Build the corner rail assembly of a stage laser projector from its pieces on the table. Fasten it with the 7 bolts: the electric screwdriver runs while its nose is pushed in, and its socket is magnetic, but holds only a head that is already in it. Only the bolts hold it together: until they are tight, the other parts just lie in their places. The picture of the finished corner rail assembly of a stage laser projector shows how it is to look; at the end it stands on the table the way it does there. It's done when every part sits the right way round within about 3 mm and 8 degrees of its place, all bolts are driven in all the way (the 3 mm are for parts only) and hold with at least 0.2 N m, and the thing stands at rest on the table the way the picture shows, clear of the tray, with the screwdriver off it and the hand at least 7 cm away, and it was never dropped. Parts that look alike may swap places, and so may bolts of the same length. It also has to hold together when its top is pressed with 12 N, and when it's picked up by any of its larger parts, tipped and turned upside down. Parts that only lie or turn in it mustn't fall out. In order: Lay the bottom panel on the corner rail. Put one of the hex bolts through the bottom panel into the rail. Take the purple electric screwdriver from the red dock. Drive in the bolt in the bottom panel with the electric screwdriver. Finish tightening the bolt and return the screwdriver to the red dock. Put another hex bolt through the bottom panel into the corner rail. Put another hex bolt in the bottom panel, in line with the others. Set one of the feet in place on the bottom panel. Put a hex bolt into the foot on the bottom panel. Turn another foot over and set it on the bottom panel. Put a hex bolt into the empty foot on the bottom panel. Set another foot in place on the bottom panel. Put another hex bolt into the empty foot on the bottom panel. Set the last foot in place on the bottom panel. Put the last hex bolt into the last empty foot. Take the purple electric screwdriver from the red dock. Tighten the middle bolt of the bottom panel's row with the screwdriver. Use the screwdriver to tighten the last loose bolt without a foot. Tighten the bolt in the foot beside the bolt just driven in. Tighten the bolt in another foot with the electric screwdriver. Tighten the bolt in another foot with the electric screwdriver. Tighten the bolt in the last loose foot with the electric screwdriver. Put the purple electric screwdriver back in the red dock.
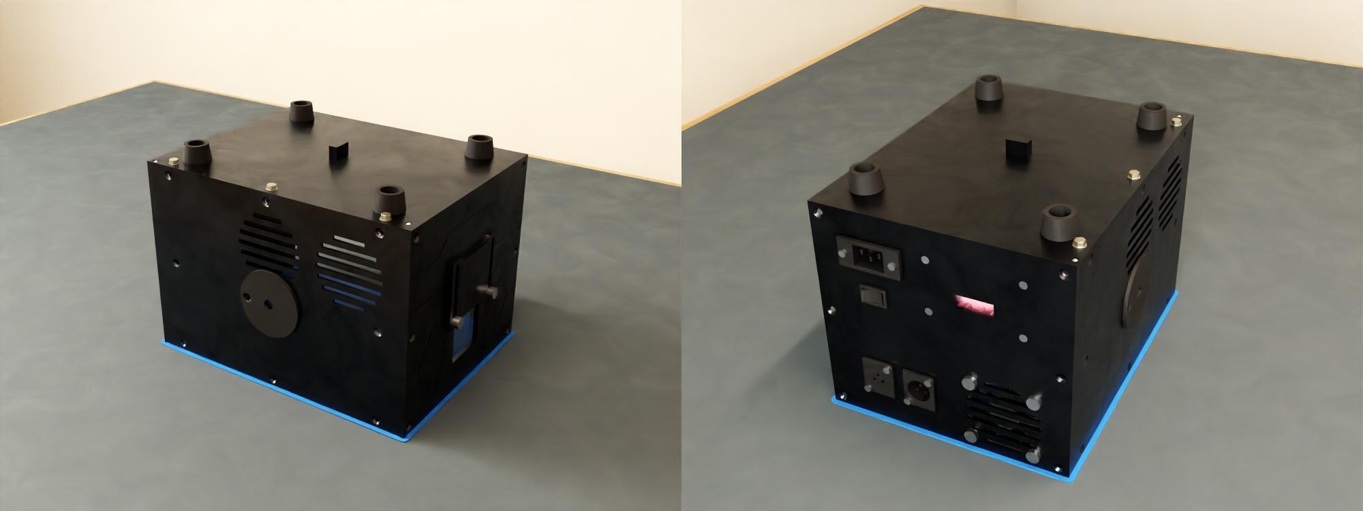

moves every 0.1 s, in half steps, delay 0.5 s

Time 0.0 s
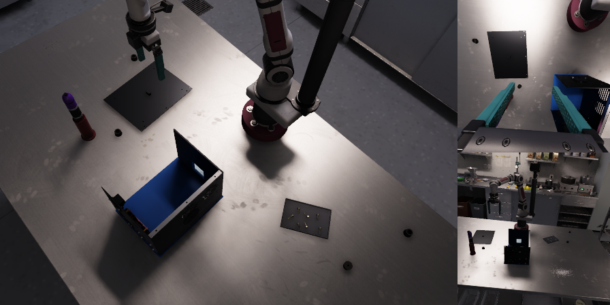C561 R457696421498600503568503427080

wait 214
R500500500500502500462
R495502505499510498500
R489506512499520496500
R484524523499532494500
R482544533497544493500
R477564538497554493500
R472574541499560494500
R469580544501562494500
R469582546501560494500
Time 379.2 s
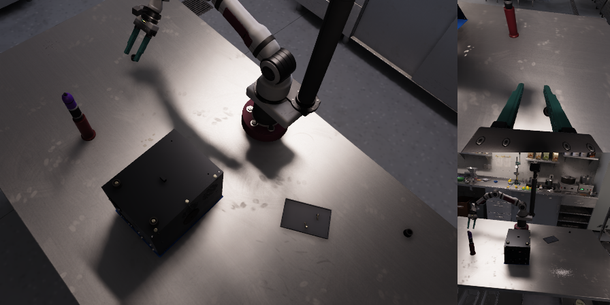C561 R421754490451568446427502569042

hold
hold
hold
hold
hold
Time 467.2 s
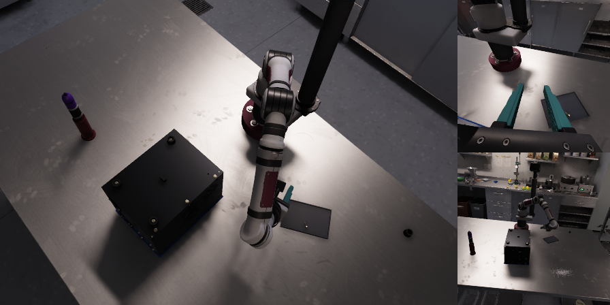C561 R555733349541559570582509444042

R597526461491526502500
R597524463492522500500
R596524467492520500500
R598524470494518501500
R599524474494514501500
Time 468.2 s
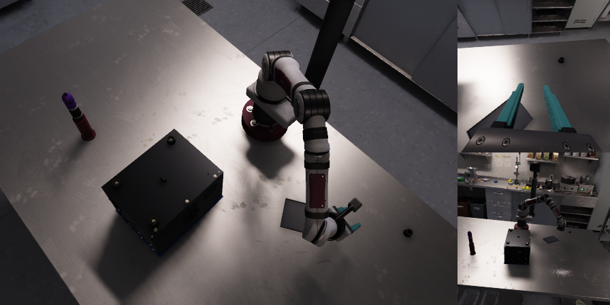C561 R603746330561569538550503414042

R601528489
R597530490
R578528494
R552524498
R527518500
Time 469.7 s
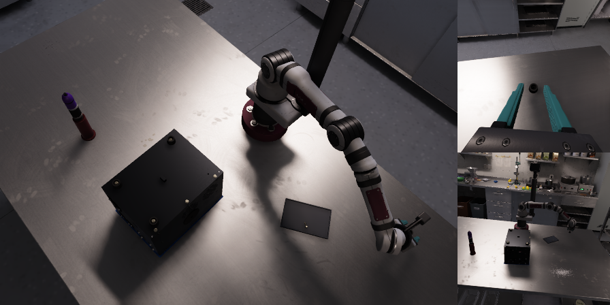C561 R648759326563570533546501411042

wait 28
R500502500
R506512501
R513522505
R517528508
R515530508
R511528507
R507522506
R503512503
R502504500
hold
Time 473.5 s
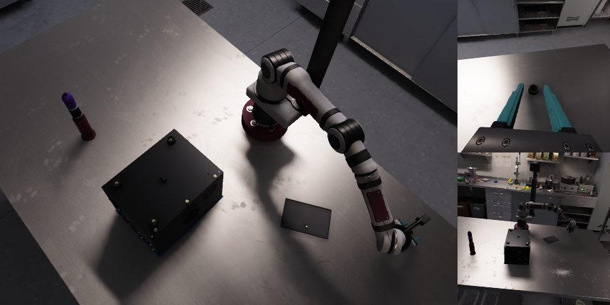C561 R651765327563570533546501411042

hold
hold
hold
hold
hold
hold
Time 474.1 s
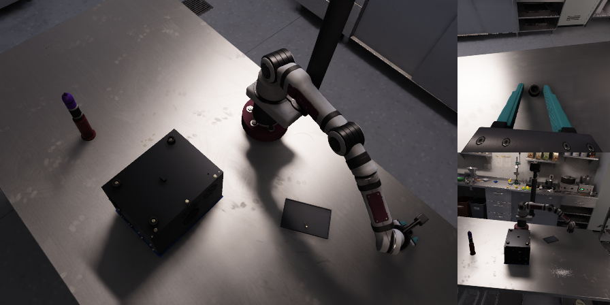C561 R652768328563570533546501411042

hold
hold
hold
R500500500500498500460
R500500500500498500460
R500500500500500500461
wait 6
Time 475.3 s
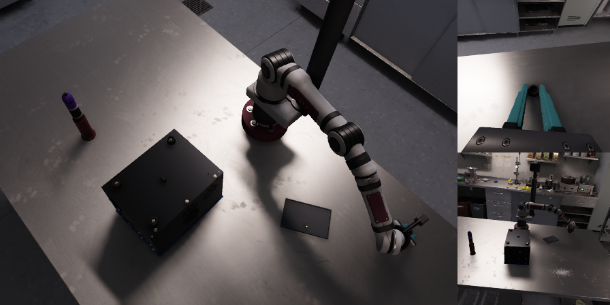C561 R652768328563570533547501411023

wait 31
R494496501
R480484499
R460474497500502500500
R432468494
R413464494502502500500
R406464496502502500500
R405468500502502500500
R403470500501502502500
R399468501501502502500
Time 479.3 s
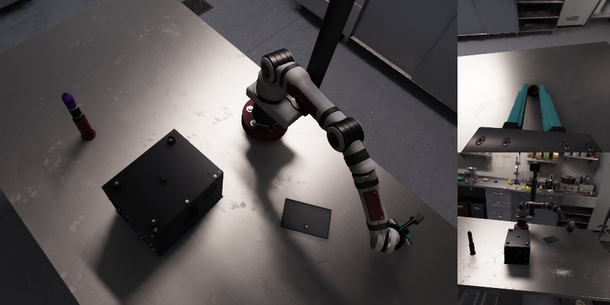C561 R644763327563570532545500411023

R398468505501502502500
R399468509502502500500
R401468511502502500500
R401468511502504500500
R402470514502504500500
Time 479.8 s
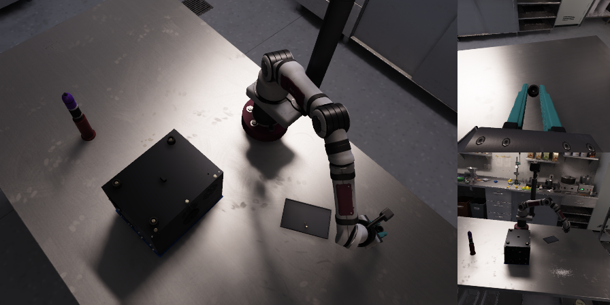C561 R619754326565570530542500409023

R403470518502504500500
R406468523
R406466525501502502500
R408466525501504502500
R409464528502506500500
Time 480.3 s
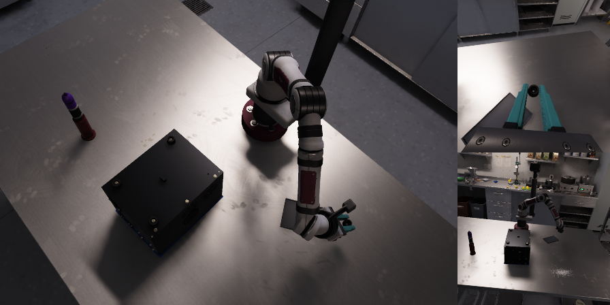C561 R593746329567570527538500407023

R408464532502504500500
R408464534502504500500
R406464533502504500500
R406464533502506500500
R406466533502506500500
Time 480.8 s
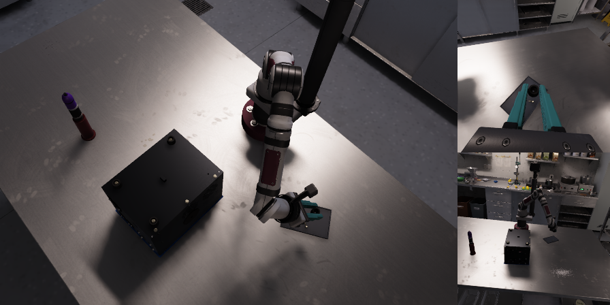C561 R572738334567570524533500406023

R406466533502506500500
R407464529502506500500
R405464527502506500500
R404466525502506500500
R402470524502506500500
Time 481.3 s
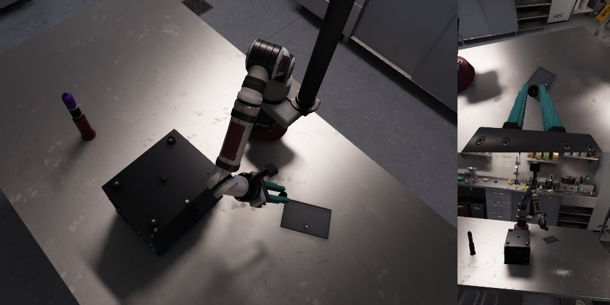C561 R545728343569569519527500404023

R398474523502508500500
R400480524502508500500
R404494525502506500500
R421506520502504500500
R450518511502504500500
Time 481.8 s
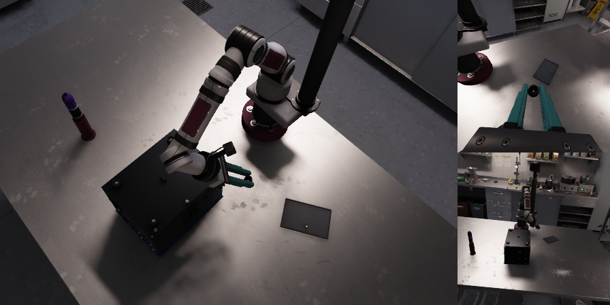C561 R520719349571569514520500402023

R477518503
R492512500
R496504501500500502500
hold
R500500500
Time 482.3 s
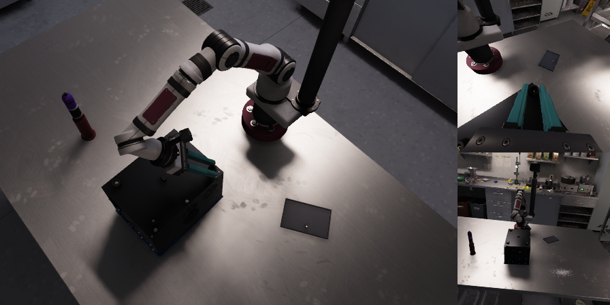C561 R499718354572569511514501401023

hold
hold
hold
hold
hold
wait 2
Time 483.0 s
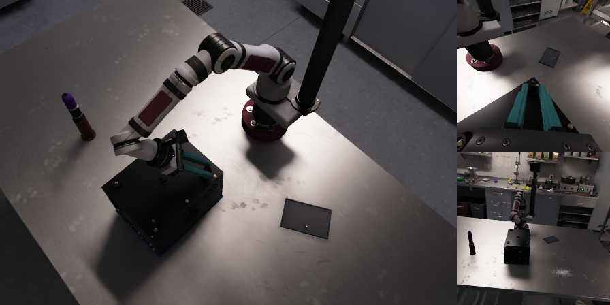C561 R498719354571569511514501401023

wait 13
R500506500
R500516500
R500520500
R498516500
hold
hold
hold
hold
hold
R500504500500500502515
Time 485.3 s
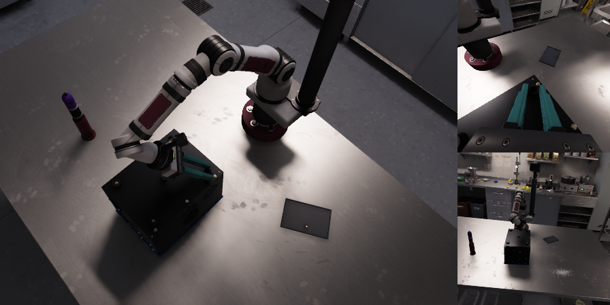C561 R498722354572569511514501401023

R500504500500500502508
hold
hold
hold
hold
hold
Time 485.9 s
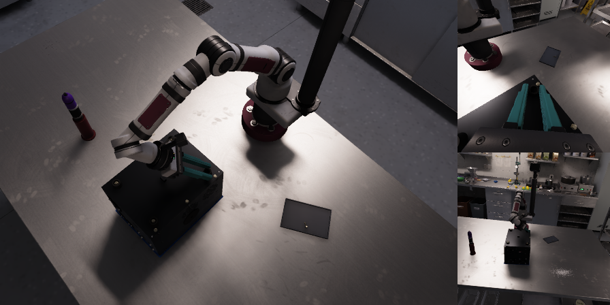C561 R498722354572569511514501401023

R500490502
R500474502
R500466502
R500468500
R500480500
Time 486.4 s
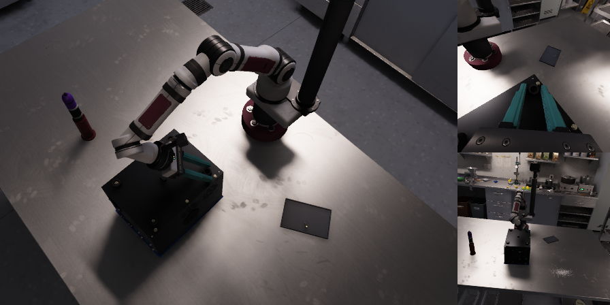C561 R498723354571569511514501401031

R500492500
R500498500
hold
hold
hold
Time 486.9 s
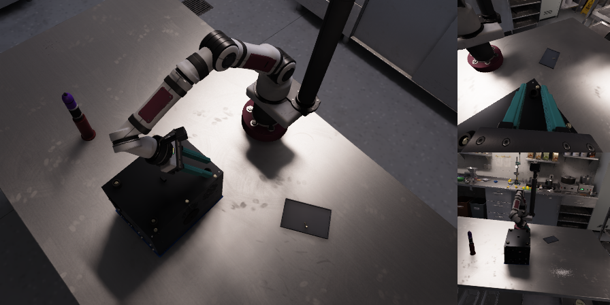C561 R498716354571569511514501401031

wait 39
R500500500500500500491
R504490499496490501500
R513480497489478504500
R526480496480462506500
R534488494471450508500
R541500491470442507500
R543506492470440505500
R541512491470440503500
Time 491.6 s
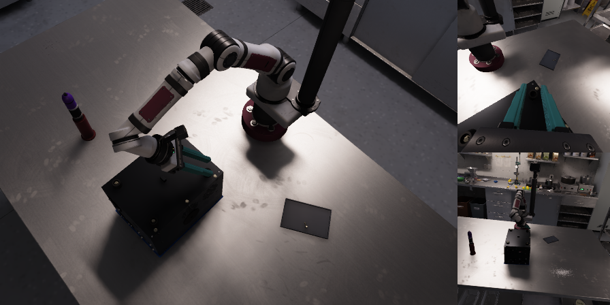C561 R499714354570570513521497402022

R539516491470440503500
R537516492470438503500
R536516494473438502500
R536518494473438500500
R539520493474440498500
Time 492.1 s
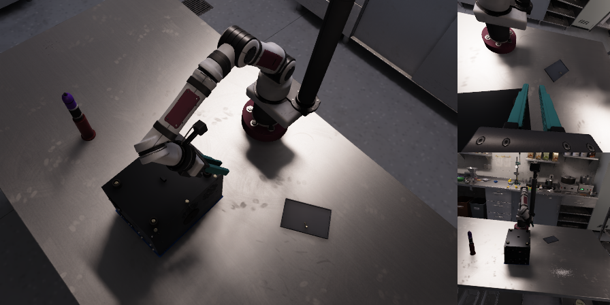C561 R510714353556579526566477428022

R537520492474438498500
R533520491476438498500
R531520489478438499500
R531522489478438497500
R531524489478436497500
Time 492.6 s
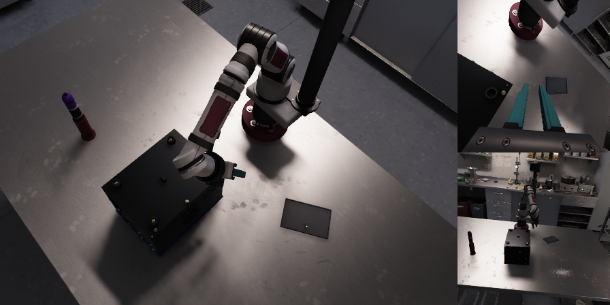C561 R518718352540586532591466476022

R533524489478436497500
R533524489481436495500
R533524489481436495500
R534524487481436495500
R534524487481436495500
